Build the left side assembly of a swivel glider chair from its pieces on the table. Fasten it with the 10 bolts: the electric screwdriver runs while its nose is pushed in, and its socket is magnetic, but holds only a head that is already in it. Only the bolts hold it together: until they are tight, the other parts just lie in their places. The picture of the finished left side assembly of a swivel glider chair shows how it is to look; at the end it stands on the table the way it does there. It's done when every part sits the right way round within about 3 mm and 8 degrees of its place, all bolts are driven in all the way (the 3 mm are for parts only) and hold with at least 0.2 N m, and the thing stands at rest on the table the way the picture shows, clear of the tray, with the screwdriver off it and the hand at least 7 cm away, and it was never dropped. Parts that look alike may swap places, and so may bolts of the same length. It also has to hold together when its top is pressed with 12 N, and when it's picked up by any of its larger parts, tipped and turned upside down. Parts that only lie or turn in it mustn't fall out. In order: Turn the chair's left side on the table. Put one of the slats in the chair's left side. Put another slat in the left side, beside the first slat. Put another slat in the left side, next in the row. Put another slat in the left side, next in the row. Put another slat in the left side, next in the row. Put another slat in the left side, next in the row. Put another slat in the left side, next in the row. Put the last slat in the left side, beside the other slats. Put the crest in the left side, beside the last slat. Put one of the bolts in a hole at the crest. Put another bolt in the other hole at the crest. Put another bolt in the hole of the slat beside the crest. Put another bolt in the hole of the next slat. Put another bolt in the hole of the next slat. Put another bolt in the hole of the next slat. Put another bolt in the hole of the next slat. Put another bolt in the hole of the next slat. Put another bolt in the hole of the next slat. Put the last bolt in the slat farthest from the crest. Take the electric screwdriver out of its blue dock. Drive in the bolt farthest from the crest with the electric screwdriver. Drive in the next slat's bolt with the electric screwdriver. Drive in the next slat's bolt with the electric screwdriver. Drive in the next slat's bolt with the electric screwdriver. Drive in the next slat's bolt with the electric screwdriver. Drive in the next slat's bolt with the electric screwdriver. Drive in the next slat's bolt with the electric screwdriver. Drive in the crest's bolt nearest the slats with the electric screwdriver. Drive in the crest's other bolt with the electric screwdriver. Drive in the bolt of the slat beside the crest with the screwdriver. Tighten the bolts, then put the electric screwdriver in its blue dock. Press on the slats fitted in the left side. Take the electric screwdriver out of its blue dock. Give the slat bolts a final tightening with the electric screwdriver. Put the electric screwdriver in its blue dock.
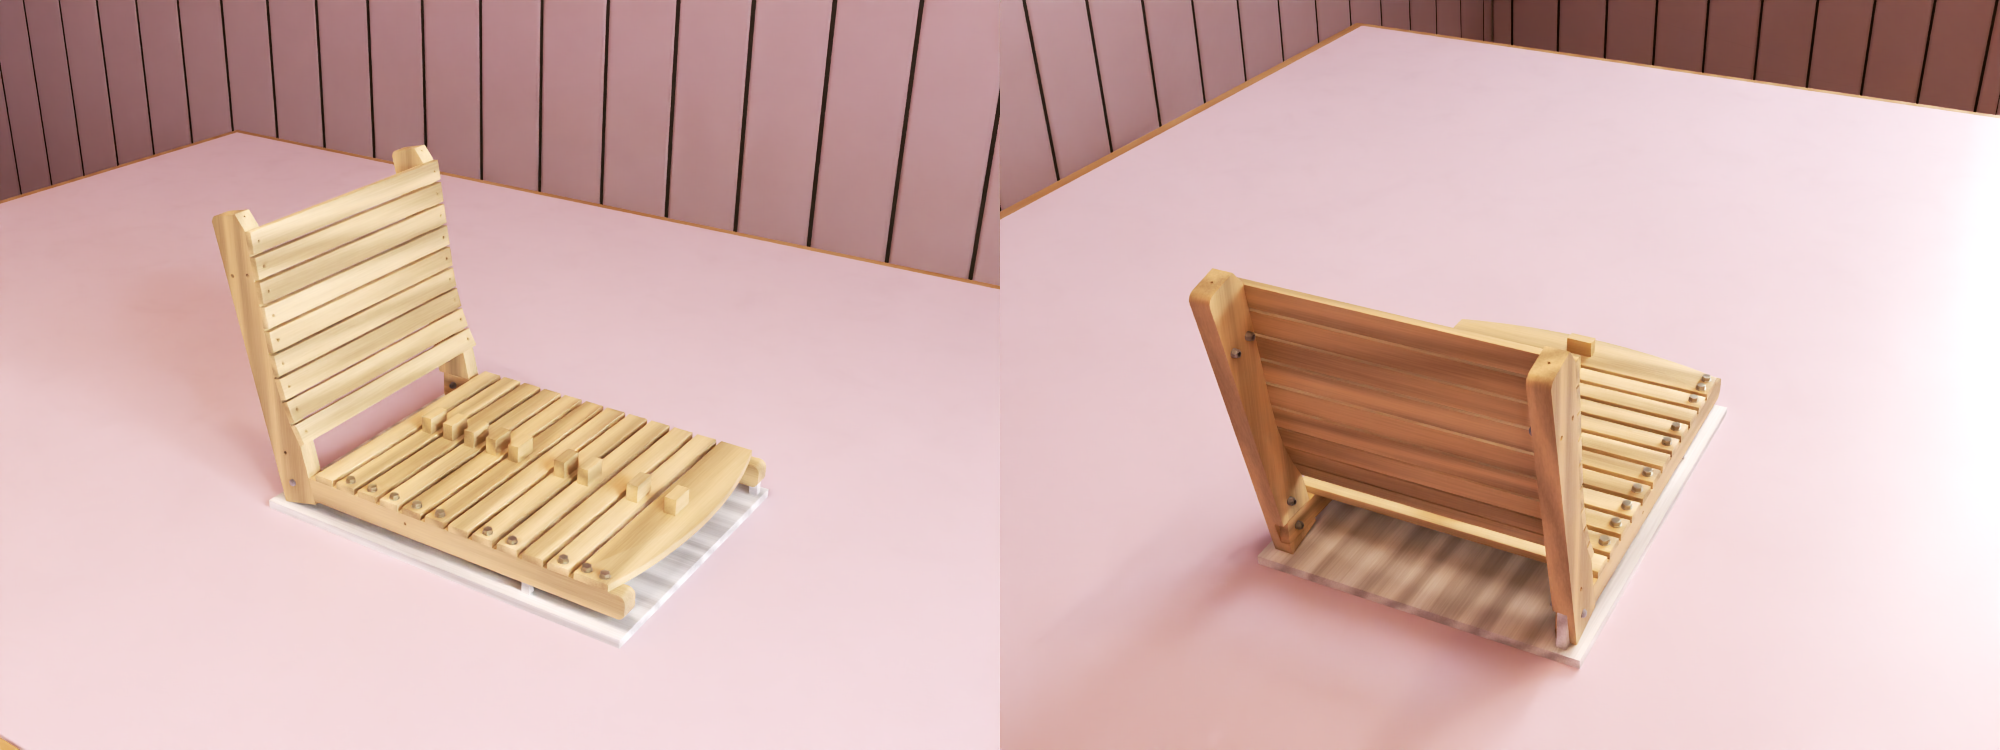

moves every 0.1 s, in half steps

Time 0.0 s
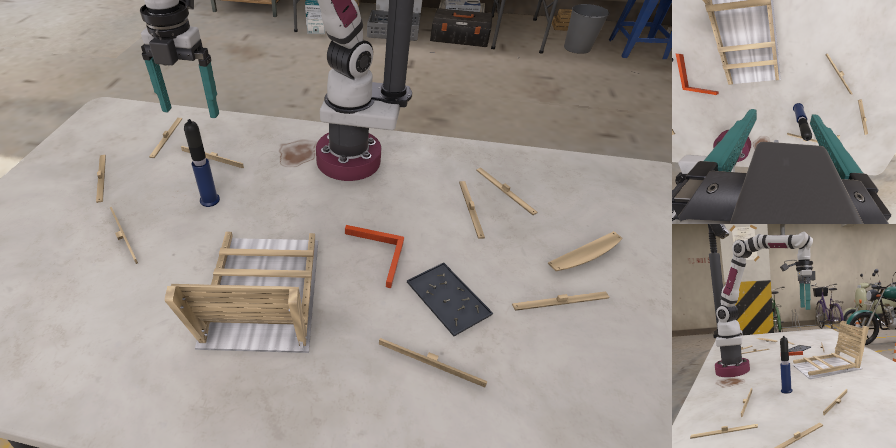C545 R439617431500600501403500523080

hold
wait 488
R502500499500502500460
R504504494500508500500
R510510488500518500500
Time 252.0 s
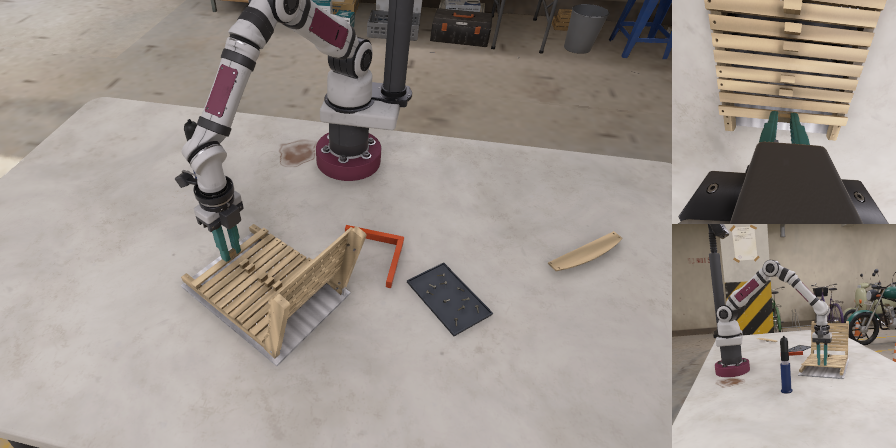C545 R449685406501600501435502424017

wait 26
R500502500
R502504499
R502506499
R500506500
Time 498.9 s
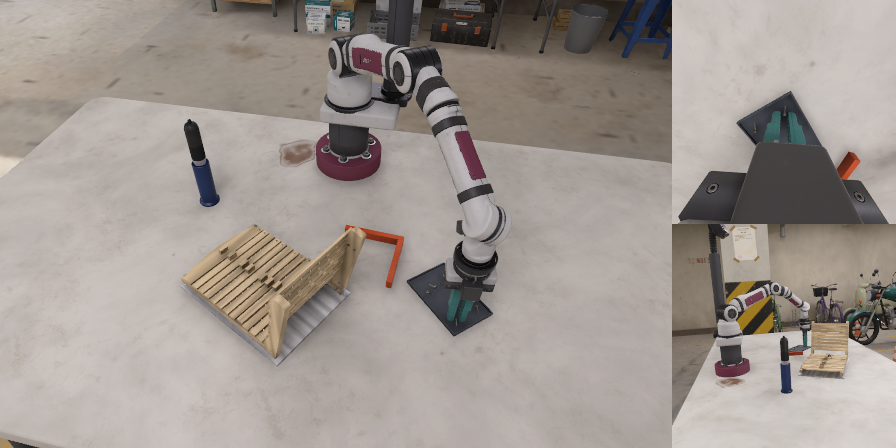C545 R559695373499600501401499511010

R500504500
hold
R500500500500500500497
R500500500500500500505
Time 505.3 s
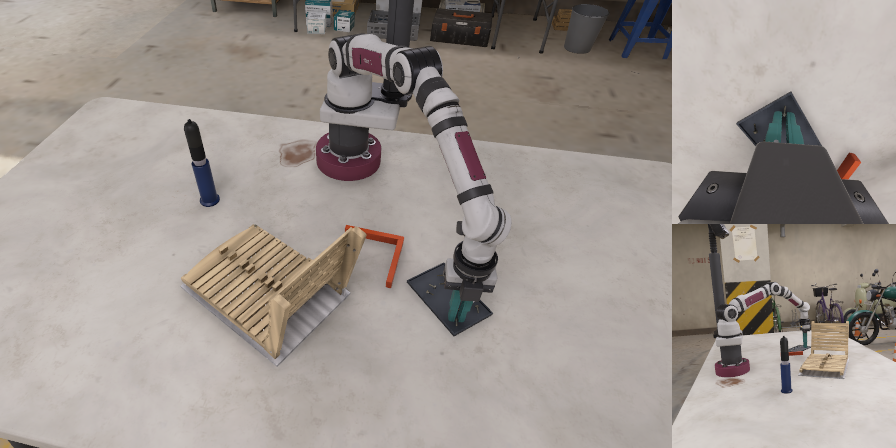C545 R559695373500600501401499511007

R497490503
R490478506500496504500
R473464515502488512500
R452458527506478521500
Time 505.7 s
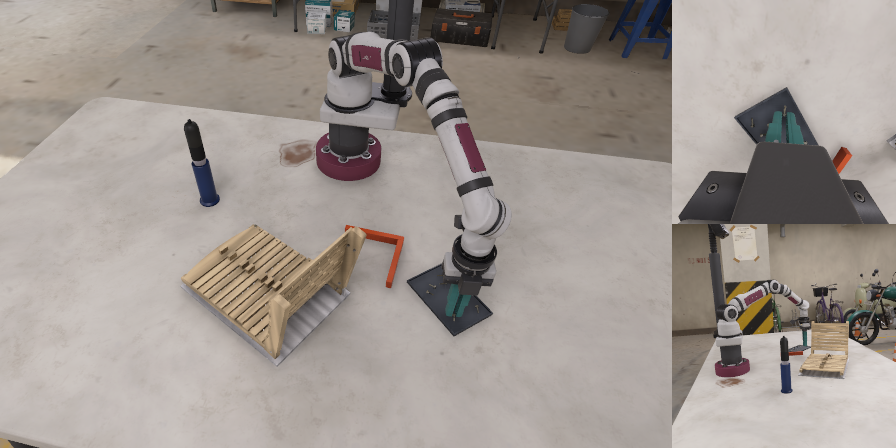C545 R557691374496600501400496507007

R430460542509470529500
R414468550513466534500
R405474554517464538500
R402478553518464540500
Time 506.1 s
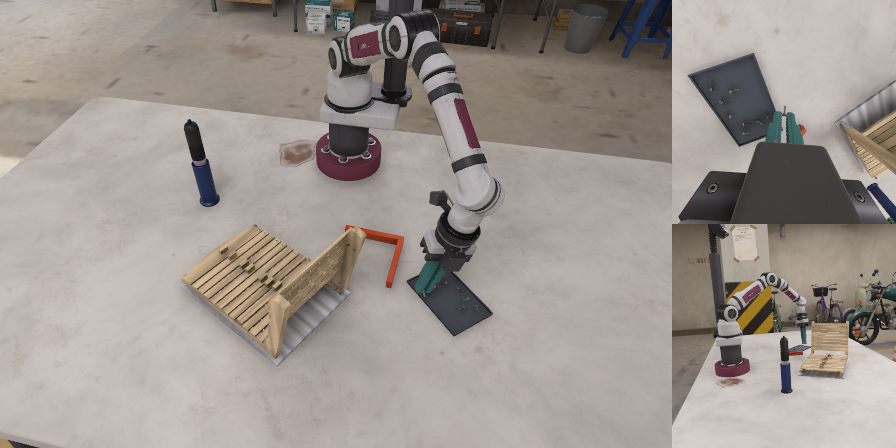C545 R541684384476597505404477484007

R401482555520464540500
R402484557522464541500
R404484556524464540500
R403482554527464541500
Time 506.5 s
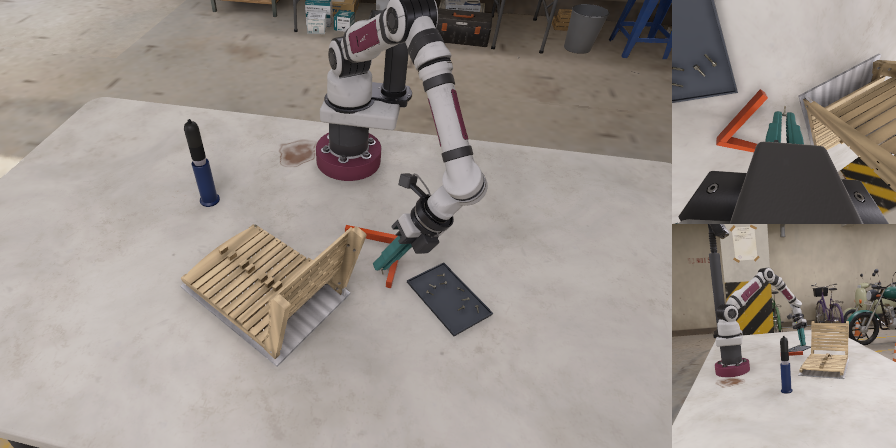C545 R521680395450586508421458456007

R402482553528466540500
R404482550530468540500
R405482549530468540500
R407484549532468539500
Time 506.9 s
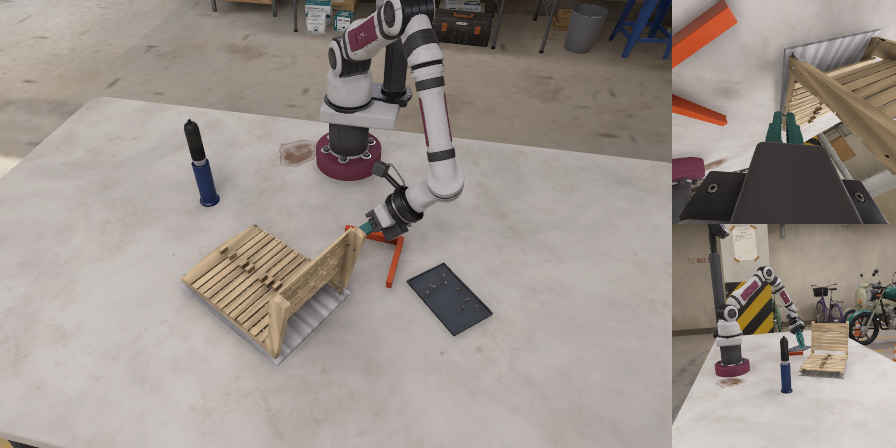C545 R502676405427568509446452431007

R409486548535468540500
R408486546537468539500
R410486543540470538500
R411490541542472535500
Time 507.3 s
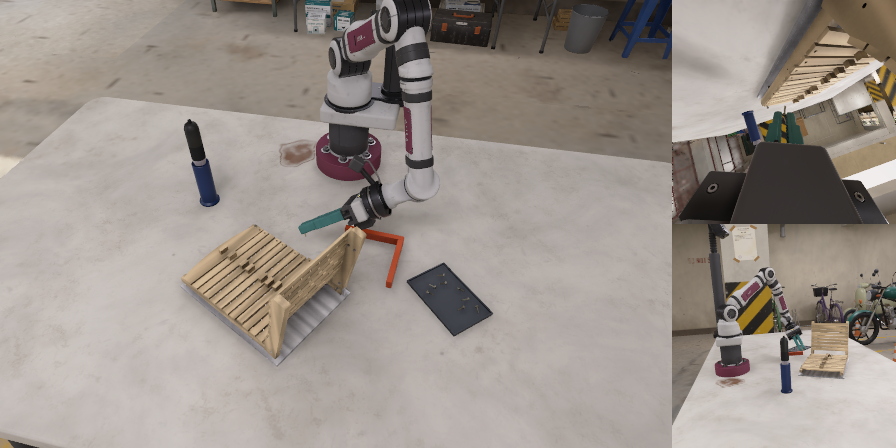C545 R483674414411545505476462411007

R410496543543472535500
R413504542545474532500
R423516538543476528500
R438526533537480524500
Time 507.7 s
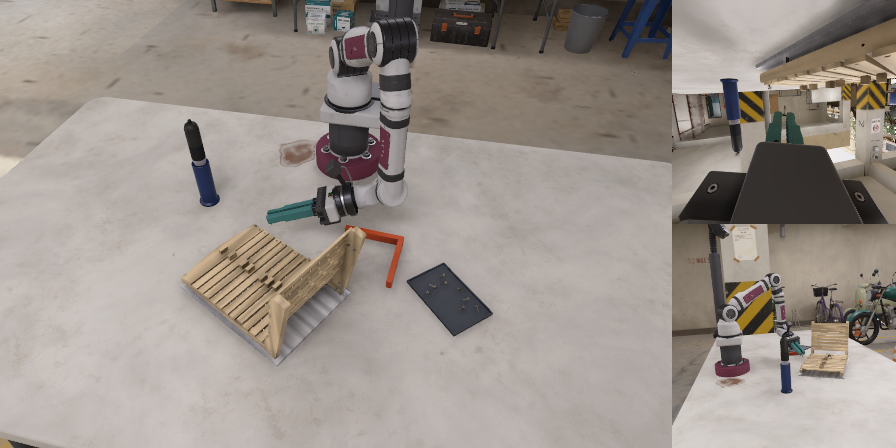C545 R466674423403524499498489401007

R459534522525486516500
R477534513516492509500
R491526505
R498516501
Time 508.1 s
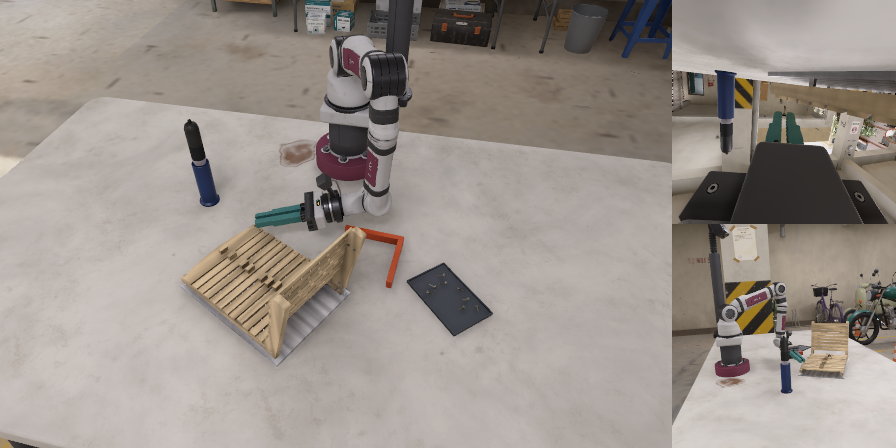C545 R460681426402517495506502400007

R500508500
hold
hold
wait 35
R500502500
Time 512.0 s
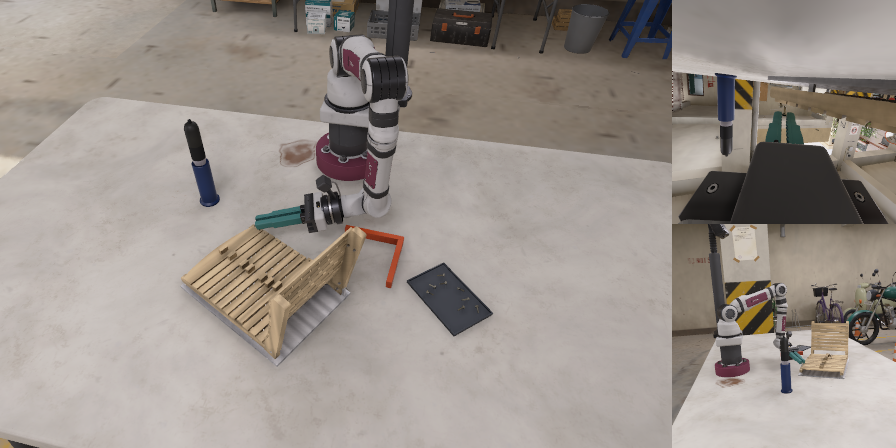C545 R460682426402517495506502400007

R502504499
R501504497
R501504497
R500504500
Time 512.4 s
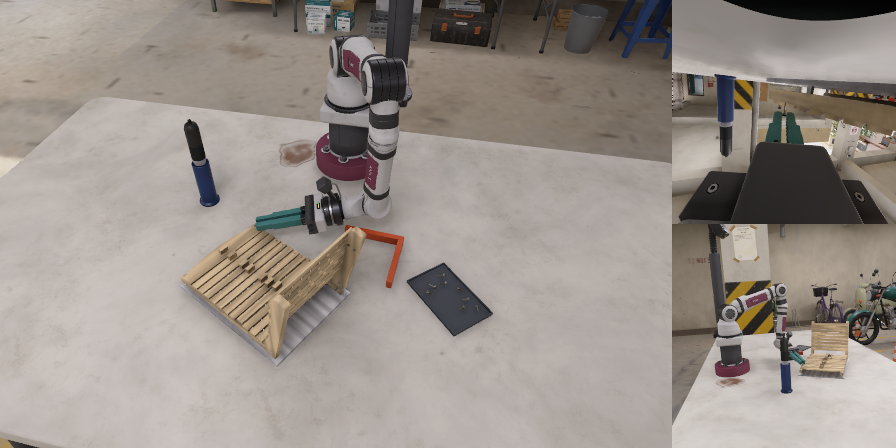C545 R460682425402517495506502400007

R501504502
R501504502
R500502500
hold
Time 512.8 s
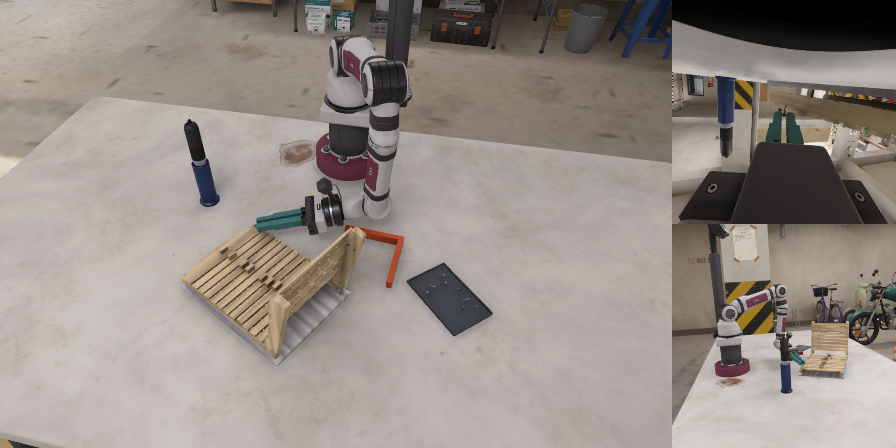C545 R461683426402517495506502400007

hold
hold
hold
R500502500
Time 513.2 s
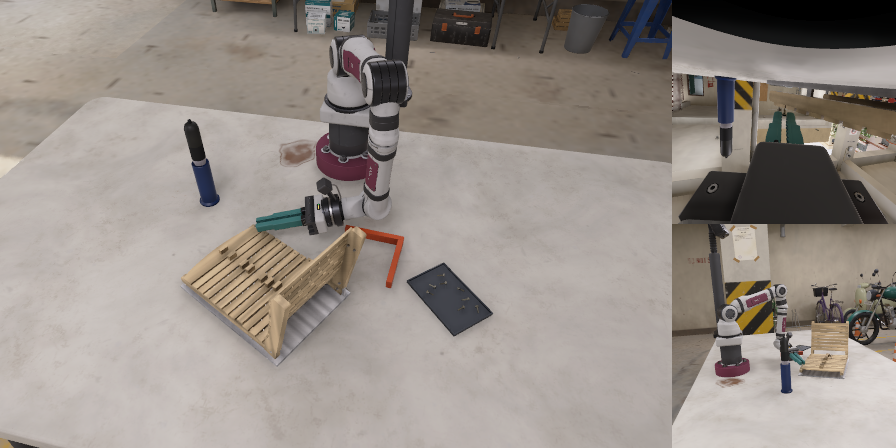C545 R461683426402517495506502400007

R498504501
R499508503
R498508501
R500506500
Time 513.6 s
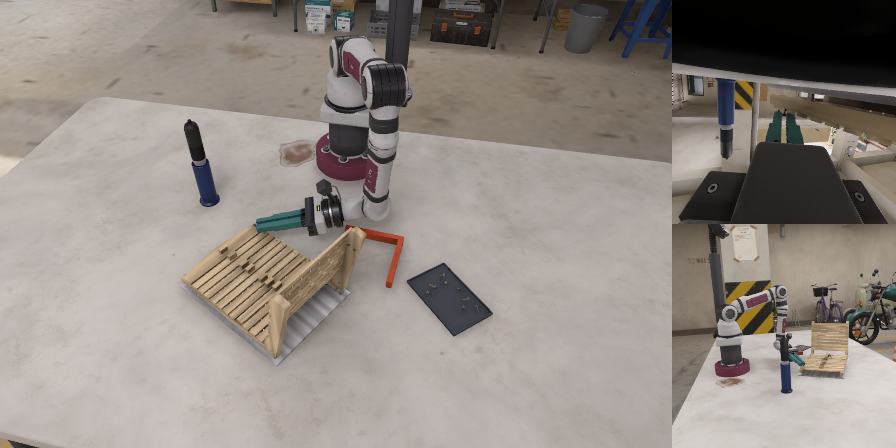C545 R460684426402517495506502400007

R500504500
hold
hold
hold
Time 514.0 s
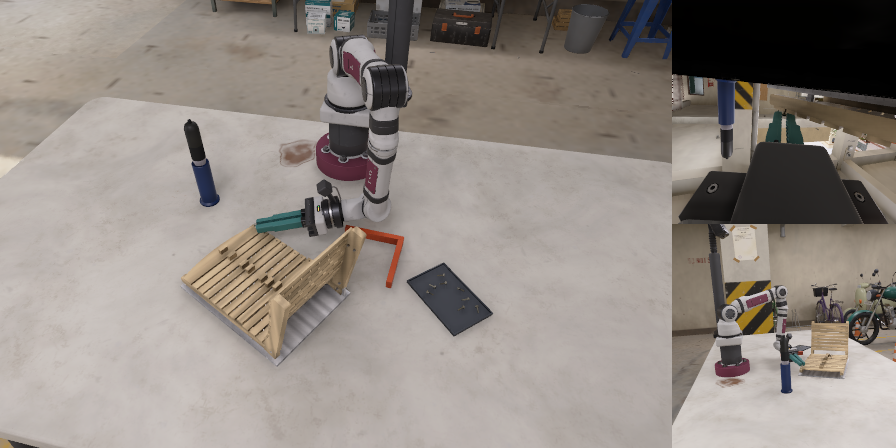C545 R460684426402517495506502400007

hold
hold
hold
R499502498
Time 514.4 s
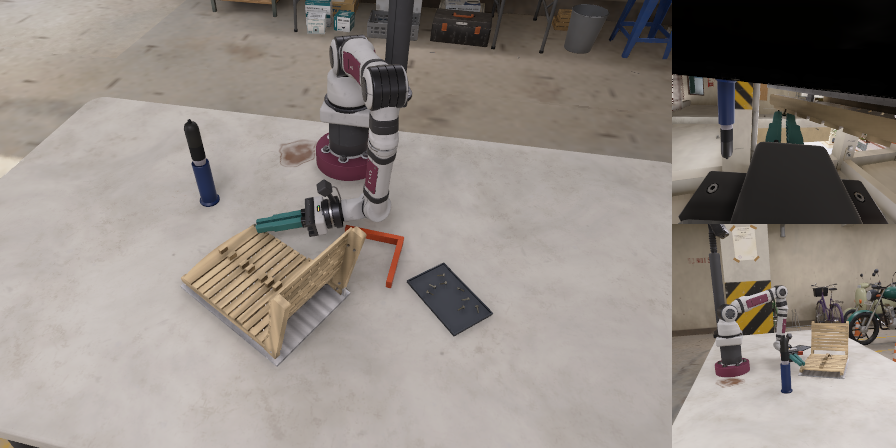C545 R460684426402517495506502400007

hold
hold
hold
R499504498
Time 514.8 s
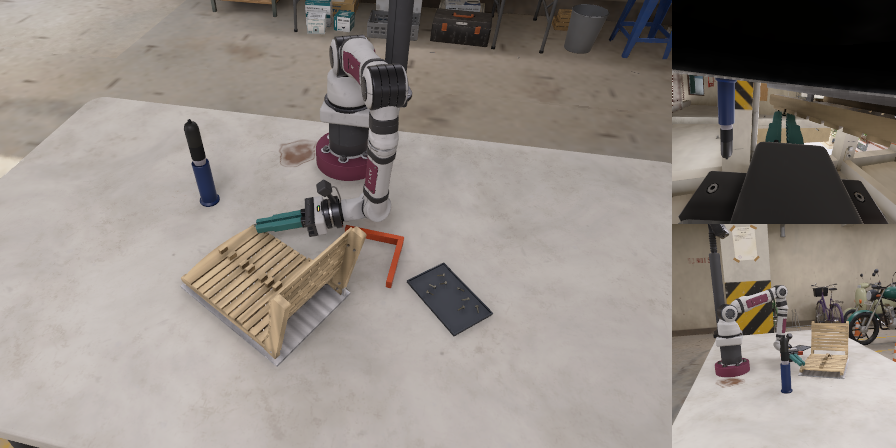C545 R460684426402517495505502400007

hold
hold
hold
hold
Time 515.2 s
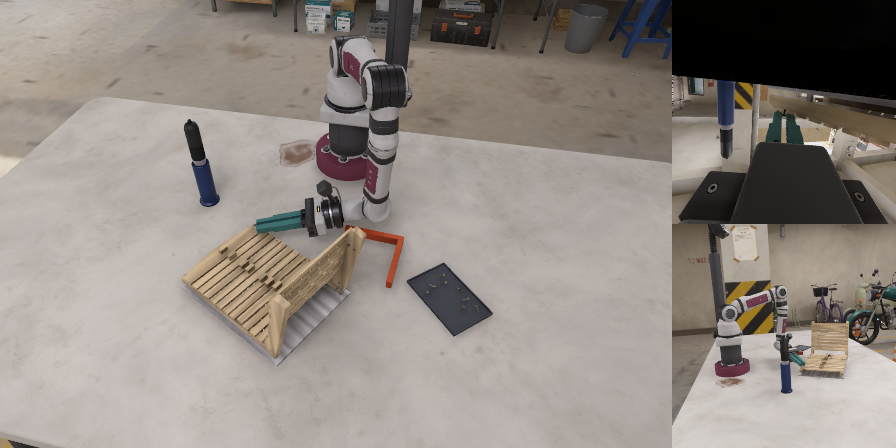C545 R460684426402517495505502400007

hold
hold
hold
hold
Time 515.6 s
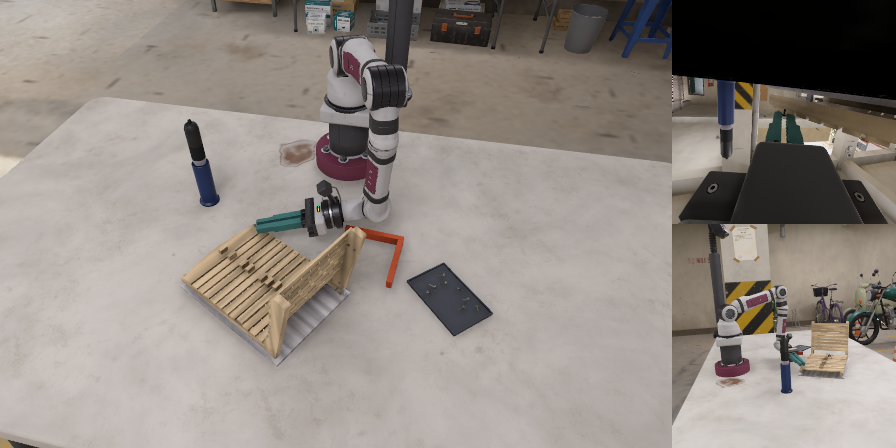C545 R460684426402517495505502400007

hold
hold
hold
hold
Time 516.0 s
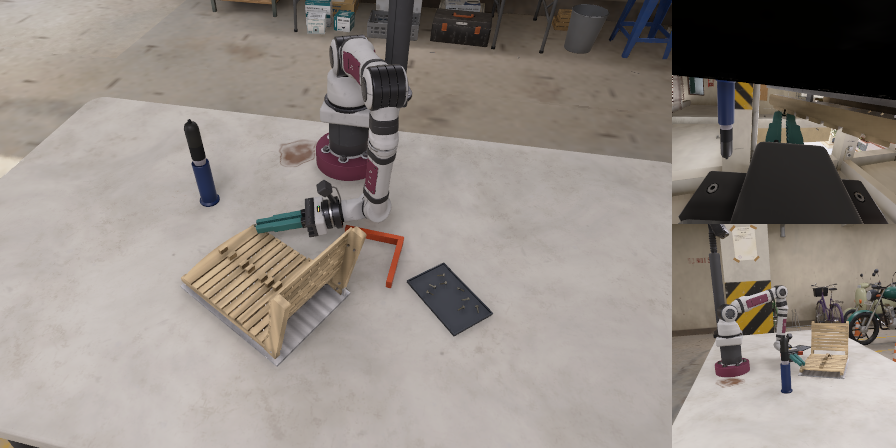C545 R460684426402517495505502400007

hold
hold
hold
hold
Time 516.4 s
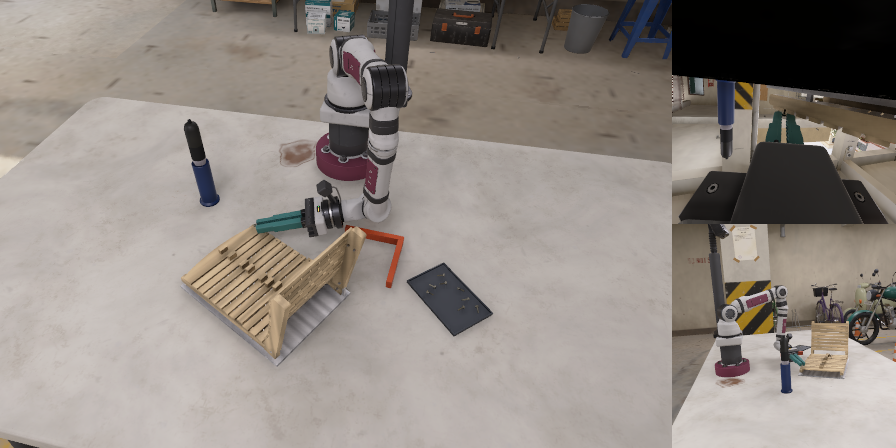C545 R460684426402517495505502400007

R500504500499498498514
R500504500499498498506
hold
hold
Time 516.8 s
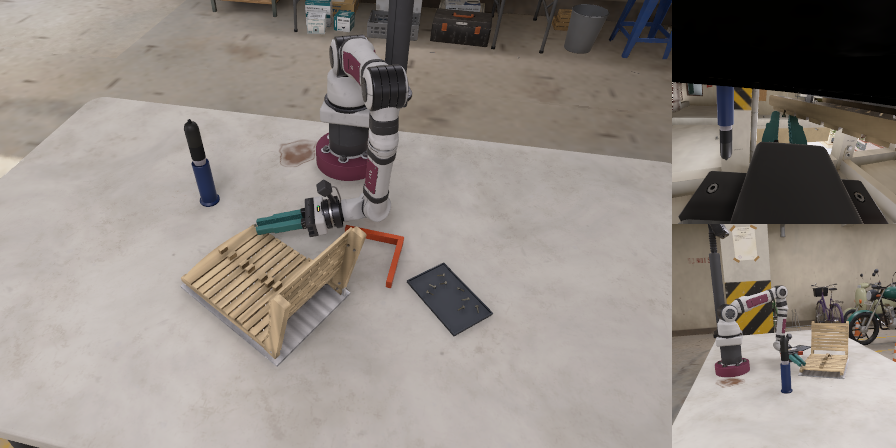C545 R460685426402517494506501400013

hold
hold
hold
hold
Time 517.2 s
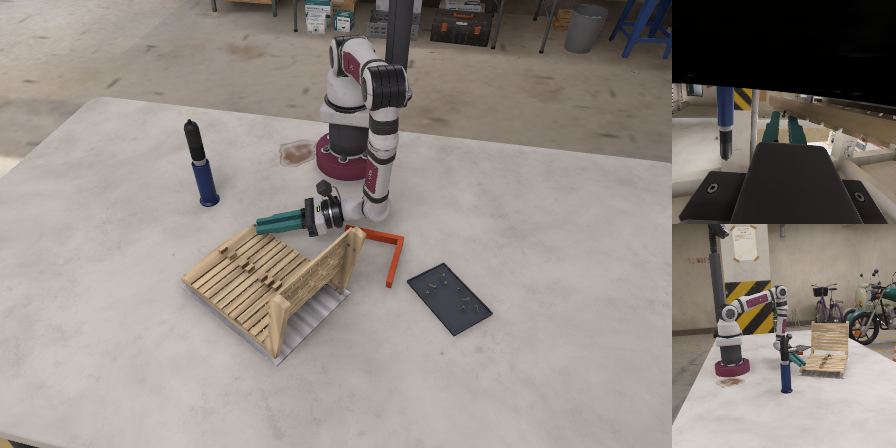C545 R460685426402517494506501400013

hold
hold
hold
hold
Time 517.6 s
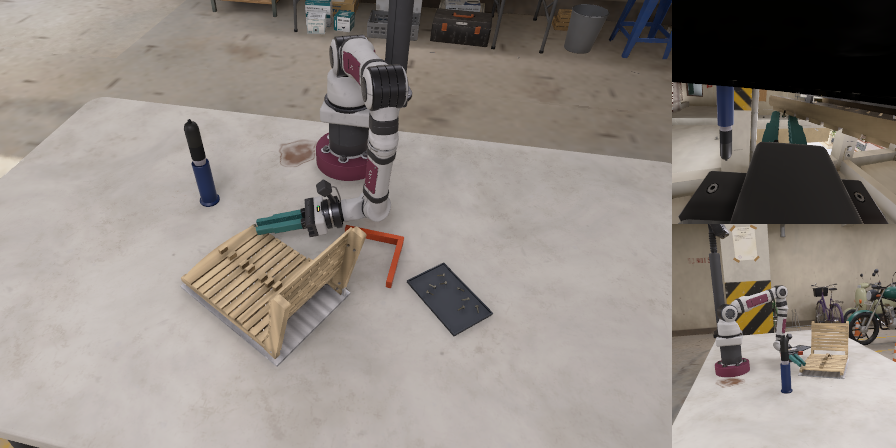C545 R460685426402517494506501400013

hold
hold
hold
hold
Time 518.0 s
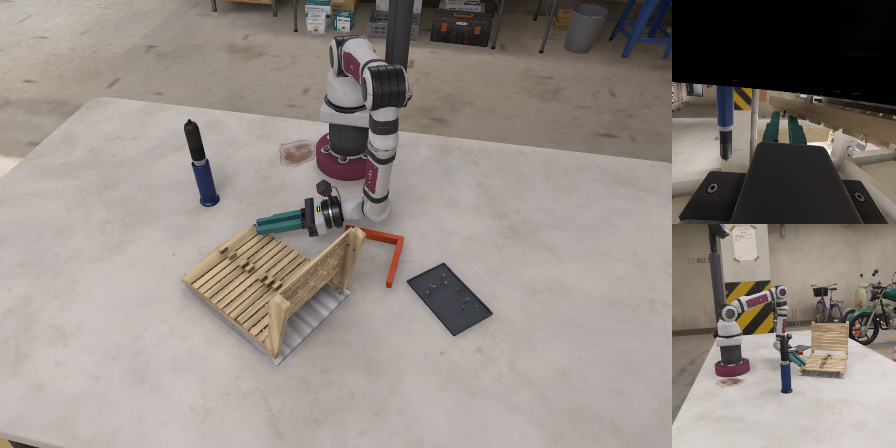C545 R460685426402517494506501400013

hold
hold
hold
hold
